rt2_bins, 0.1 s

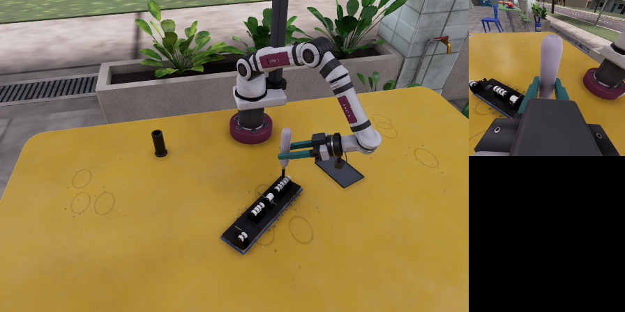R 320 30 163, -39 -85 -36, -91 42 0, 30. Camera 1053 -237 860, -73 11 -68, 18 98 -2

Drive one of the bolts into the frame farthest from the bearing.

0 128 128 128 128 128 128 255
